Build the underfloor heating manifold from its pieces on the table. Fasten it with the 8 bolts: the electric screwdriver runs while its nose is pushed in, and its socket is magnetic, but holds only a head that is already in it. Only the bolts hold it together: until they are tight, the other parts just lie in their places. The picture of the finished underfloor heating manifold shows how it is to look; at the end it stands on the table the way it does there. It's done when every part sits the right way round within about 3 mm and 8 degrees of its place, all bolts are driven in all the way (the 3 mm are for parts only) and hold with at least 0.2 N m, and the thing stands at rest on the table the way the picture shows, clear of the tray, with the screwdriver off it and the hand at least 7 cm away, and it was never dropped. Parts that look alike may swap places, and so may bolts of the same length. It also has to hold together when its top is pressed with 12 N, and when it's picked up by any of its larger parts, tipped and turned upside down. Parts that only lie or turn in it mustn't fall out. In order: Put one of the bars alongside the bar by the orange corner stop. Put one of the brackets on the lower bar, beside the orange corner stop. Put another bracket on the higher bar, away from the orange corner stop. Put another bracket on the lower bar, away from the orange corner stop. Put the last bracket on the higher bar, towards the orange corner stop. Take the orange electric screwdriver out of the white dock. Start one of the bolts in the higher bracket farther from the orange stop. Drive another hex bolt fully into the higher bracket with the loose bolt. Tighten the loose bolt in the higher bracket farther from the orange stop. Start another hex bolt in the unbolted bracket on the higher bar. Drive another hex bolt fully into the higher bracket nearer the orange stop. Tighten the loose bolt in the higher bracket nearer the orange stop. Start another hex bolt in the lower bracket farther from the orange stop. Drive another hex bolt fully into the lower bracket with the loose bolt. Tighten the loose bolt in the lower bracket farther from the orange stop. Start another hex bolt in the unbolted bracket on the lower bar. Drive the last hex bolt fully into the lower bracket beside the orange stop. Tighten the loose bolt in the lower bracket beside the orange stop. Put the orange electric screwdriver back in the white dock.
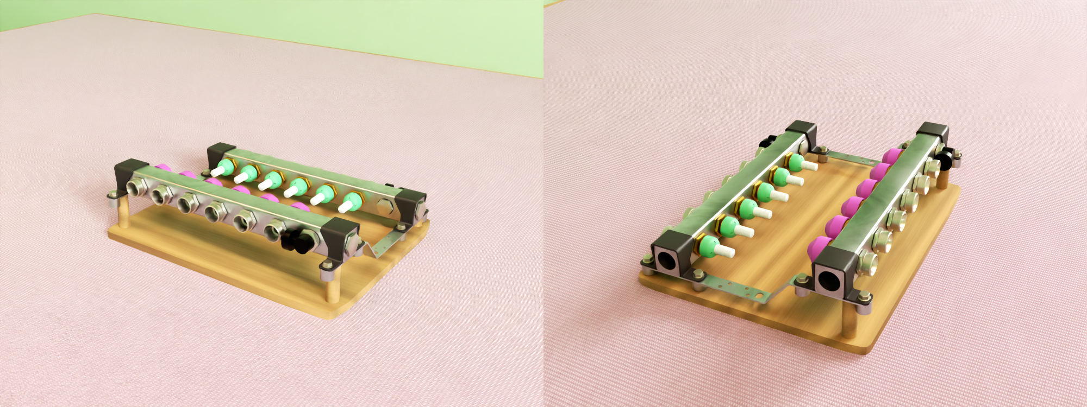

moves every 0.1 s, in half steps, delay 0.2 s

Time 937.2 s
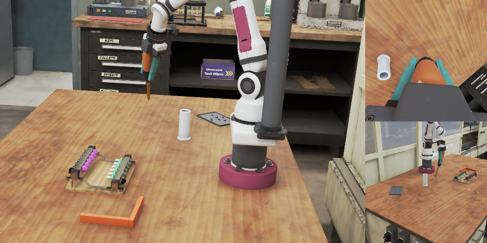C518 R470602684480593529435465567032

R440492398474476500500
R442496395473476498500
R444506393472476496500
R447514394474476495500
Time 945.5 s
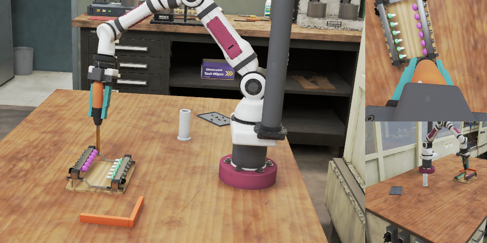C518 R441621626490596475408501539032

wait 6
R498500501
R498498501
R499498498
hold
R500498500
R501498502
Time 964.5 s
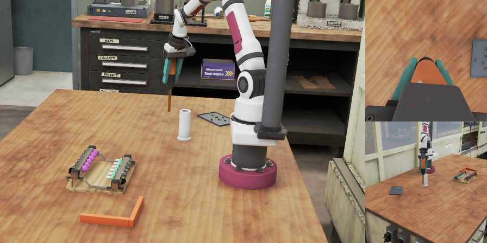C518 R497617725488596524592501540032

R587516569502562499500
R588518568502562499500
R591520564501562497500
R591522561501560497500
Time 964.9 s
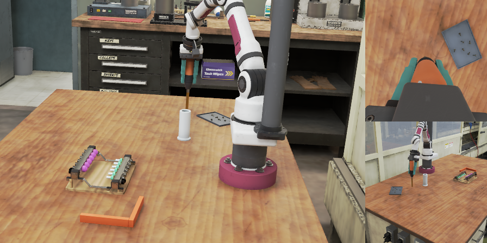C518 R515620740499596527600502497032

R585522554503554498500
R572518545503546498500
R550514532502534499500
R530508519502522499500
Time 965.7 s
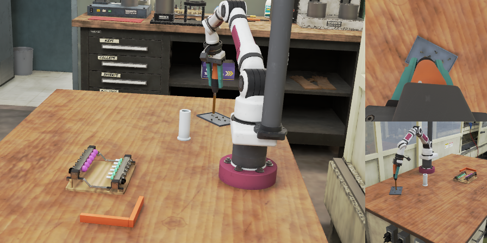C518 R538626755514596523584501446032

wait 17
R503500498
R507502496
R515504493
R516508492
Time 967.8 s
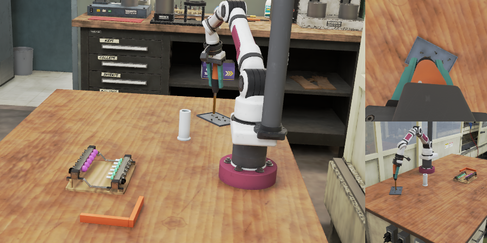C518 R539627755514596524584501446032

R513510494
R507510496
R502506499500502500500
R496504500500506500500
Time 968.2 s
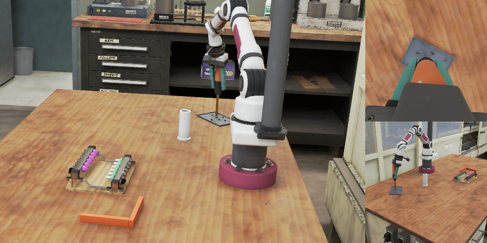C518 R541629754514596524584501446032

R486502504500512500500
R477502505500518500500
R471502506500524500500
R465502505500526500500
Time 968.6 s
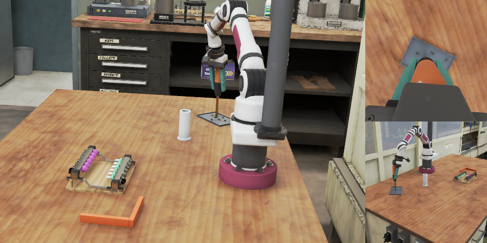C518 R540629754516596523581500441032

R464502506501528502500
R461502505501528502500
R462502507501528502500
R467502508500526500500
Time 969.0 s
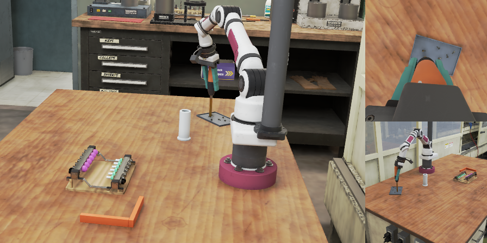C518 R533629755520596519568500427032

R478502506501518502500
R485502502501512502500
hold
hold
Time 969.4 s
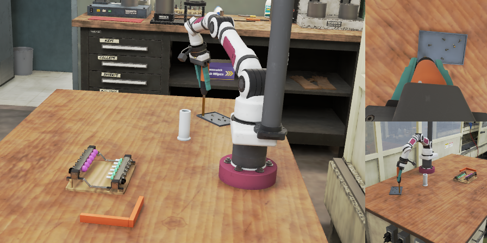C518 R527629756523596516556501417032

hold
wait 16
R498502501
R497504502
R493502504
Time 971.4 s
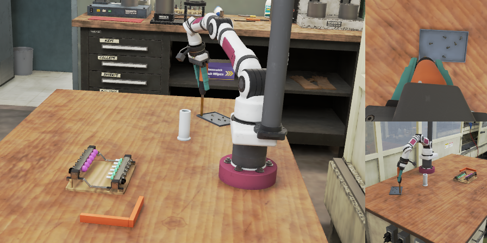C518 R526629756523596515554501416032

R491502505498498501500
R490502504500492500500
R492502502501484502500
R494502501501474502500
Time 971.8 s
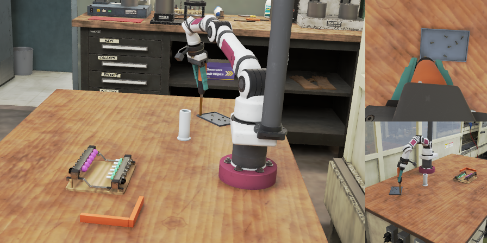C518 R525629757523596515556500417032

R497500502498468501500
R498498501498474501500
R500496500499484503500
R504490500500494504500
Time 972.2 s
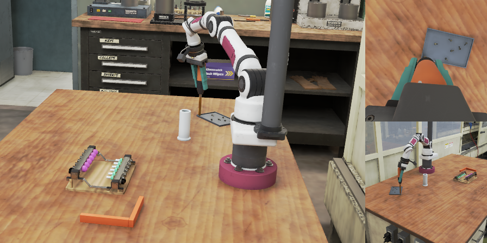C518 R524629757520596520570500429032

R509484499499506510500
R522486498500520519500
R533490496500530531500
R541498494501540539500
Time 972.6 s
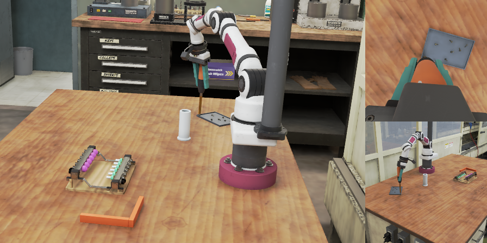C518 R526627757513597519568505427032

R544500492501544544500
R544506487502546546500
R542510484500548547500
R540514480500548547500
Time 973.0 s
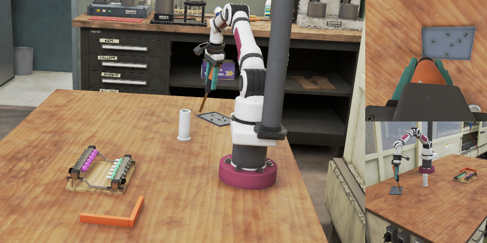C518 R535628755489597520539523411031

R534514479500546547500
R529518475500546547500
R525520473499546545500
R522520470501544544500
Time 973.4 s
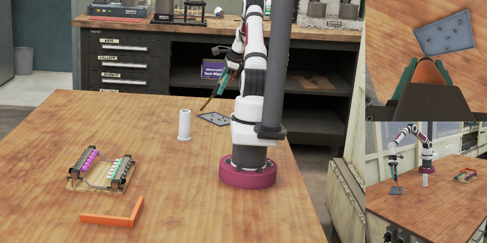C518 R542632751465589529498530405032

R517518473501540539500
R511514479500530531500
R506510487500520519500
hold
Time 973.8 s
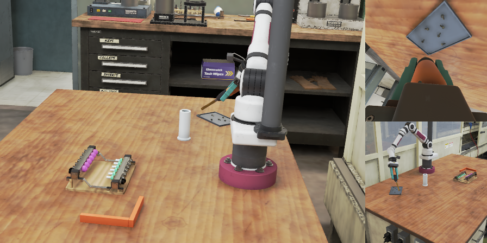C518 R545636746452577541464525410032

R499500498499502503500
hold
hold
hold
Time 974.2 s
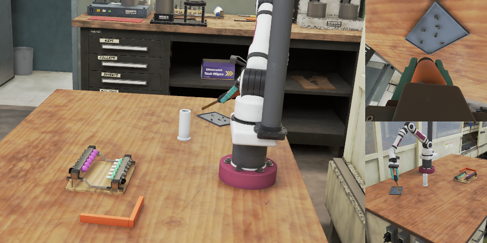C518 R546636745450575543459523412032

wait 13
R501502497
R500506496501500502500
R500512493503500505500
R501518490504500507500
R503524489504500507500
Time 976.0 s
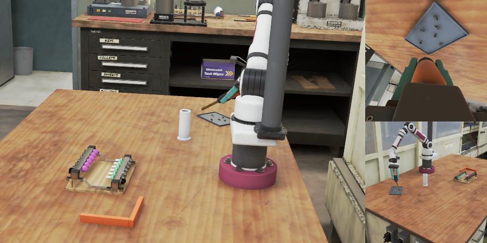C518 R545637745450575543459523412032

R501526490504500507500
R501524490505500509500
R501522490504500507500
R499516494504500507500
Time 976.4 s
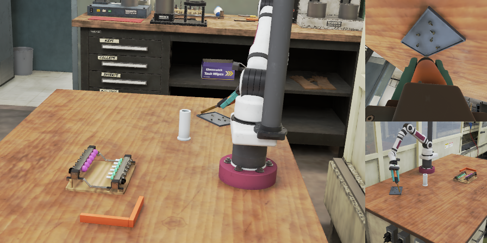C518 R546642743446570546458524413032

R499512498503500505500
R498510501503500505500
R497508502503500505500
R497506502497502507500
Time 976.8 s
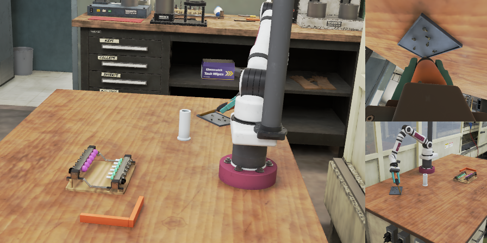C518 R546646742443566548456525414032

R497504502486506508500
R497502499473512517500
R496502498459520525500
R496502498451526530500
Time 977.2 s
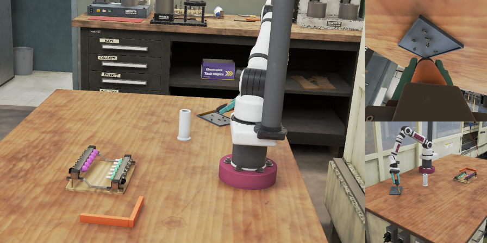C518 R545646743440564548452518414032

R495500496449528531500
R495500496447528532500
R496498498447528532500
R496500498448528534500
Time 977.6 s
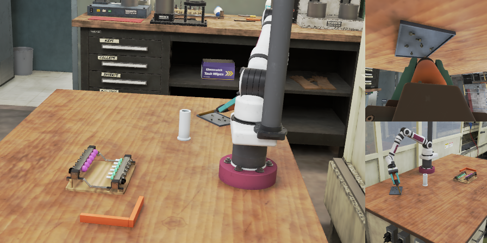C518 R544646742433564538437479425032

R496500498452526532500
R496500498464520525500
R497500499478512514500
R500500500497500499500
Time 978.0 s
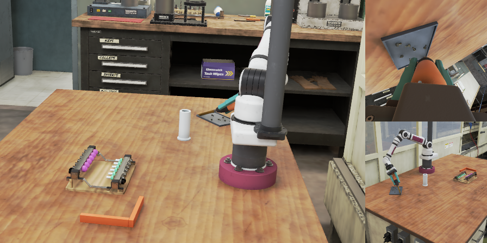C518 R544646742425560529435441452032

R500500500514490489500
R500500500533480477500
R500500500542474469500
R501500502549470465500
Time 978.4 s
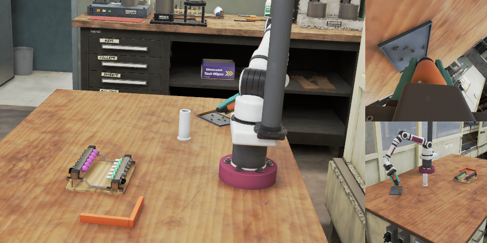C518 R544646742426560530434443450032

R499500503549470465500
R501500502549470465500
R501500502549470465500
R501500502546472467500
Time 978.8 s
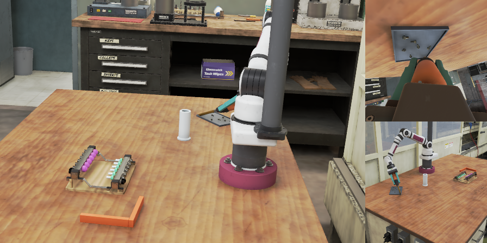C518 R544646743434565538438482424032

R501500502542476472500
R501500502526484482500
hold
R497500499489504505500
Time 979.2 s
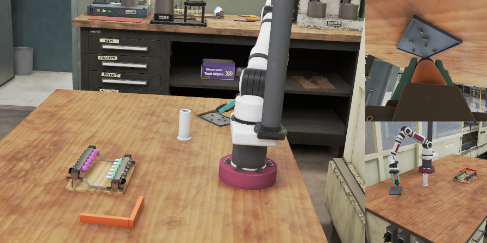C518 R545646743440564548453520414032

R496500498473514517500
R498502497460522527500
R496502498452526532500
R496500498448528534500
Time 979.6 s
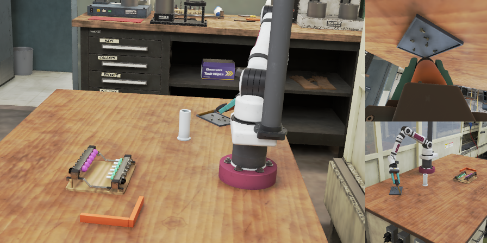C518 R545646743439565544448508415032

R496498498448530534500
R496498498453526531500
R496498498460522527500
R497498499473514517500
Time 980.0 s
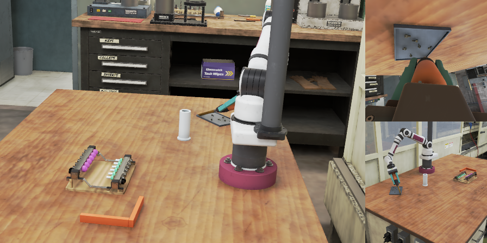C518 R544646742431564534435467432032

R497498499486508508500
R502498499
R503494498
R509490499
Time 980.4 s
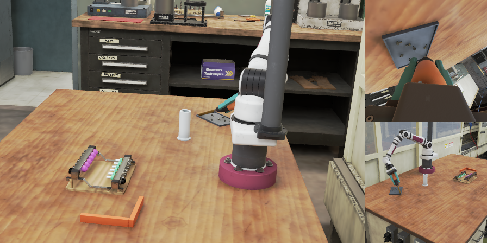C518 R544646742428562531434450444032

R513484502501498497500
R517478508501496490500
R518474515502494485500
R516478514503496486500
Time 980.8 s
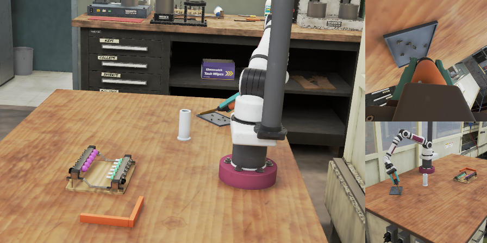C518 R546644742428563530433451444032

R511484510503496489500
R506490506
hold
hold
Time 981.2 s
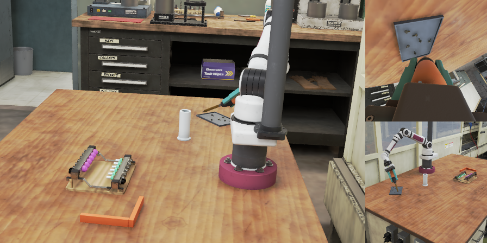C518 R549640745434569529431458441032

hold
hold
hold
hold
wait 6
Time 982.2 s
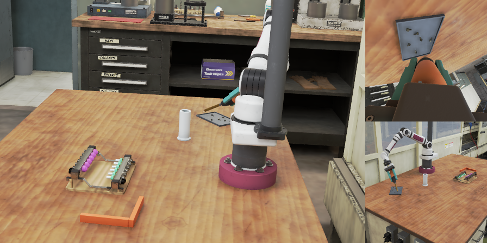C518 R549640745434569529431458441032

hold
hold
hold
hold
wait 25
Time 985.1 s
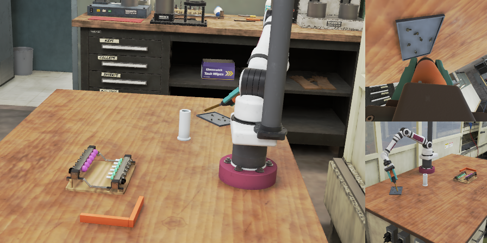C518 R549640745434569529431458441032

hold
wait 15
R497498499502496499500
R493498497505490497500
R482494494510480494500
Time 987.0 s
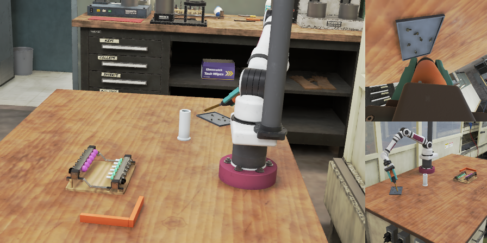C518 R549640745434569529431458441032

R472488493516468492500
R461484493523456488500
R454484490528448488500
R449482489530444488500
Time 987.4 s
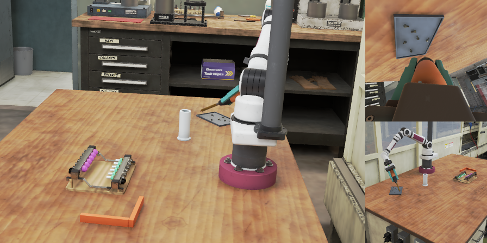C518 R545639744432570523441468426032

R448480487530442488500
R442480486531442490500
R439482485533442492500
R438482486531442493500
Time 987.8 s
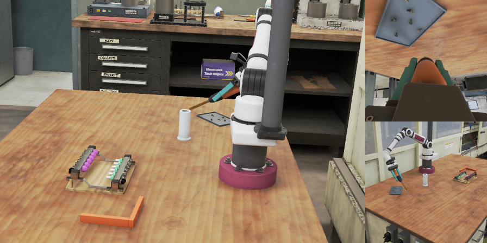C518 R534635741432573511474490404032

R437482485531442493500
R434482484532442495500
R434480484531442497500
R433480482529440498500
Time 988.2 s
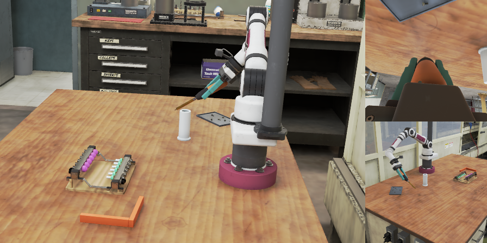C518 R521632738435576499516513402032

R431480479529440498500
R428480474531442500500
R427480469530442503500
R427480465530440503500
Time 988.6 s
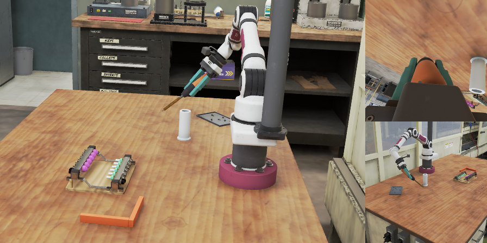C518 R506628734439578489555532423032

R426480463529440501500
R424482460527440502500
R423482455526440505500
R423482451528440507500
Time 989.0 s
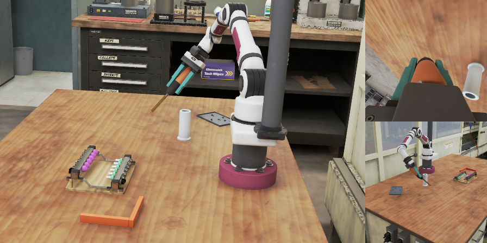C518 R491624726445581481580545461032

R425482447526440508500
R430482442526438508500
R432480439524438509500
R433480436524438509500
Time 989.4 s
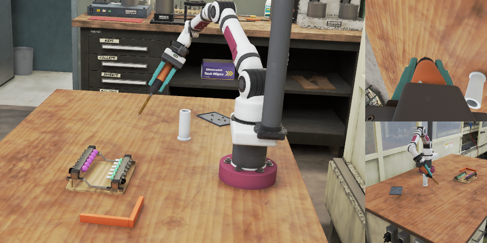C518 R475621716452584474585552508032

R435482432524438509500
R437482428522438510500
R439482427522440510500
R441484423521438511500
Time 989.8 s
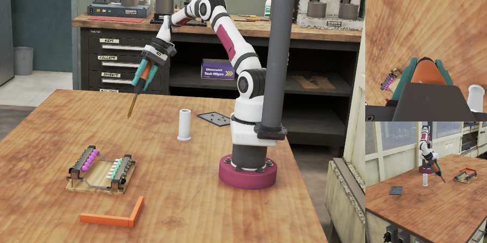C518 R462617702460586469569550552032

R444486420521438511500
R447488417521438511500
R452488417519438512500
R456486417518438510500
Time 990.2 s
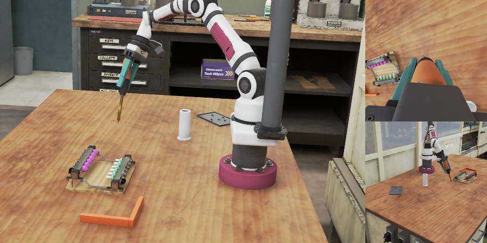C518 R450615686468589467534543583032

R458488416516438511500
R458490413517436513500
R462492411517436513500
R466494410516436511500
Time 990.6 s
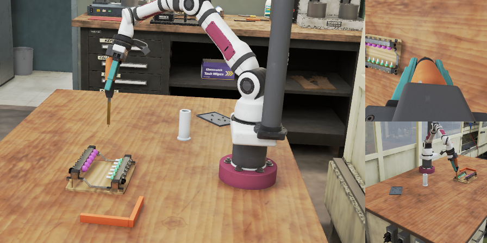C518 R441613668476591467491532594032

R475498412515436512500
R479498412515436512500
R484500413515438512500
R487502417513438511500
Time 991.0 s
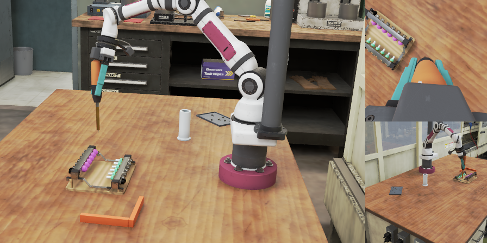C518 R435612650483594469446518583032

R488506423512440512500
R493510434509448511500
R496516448507460507500
R498516466505476504500
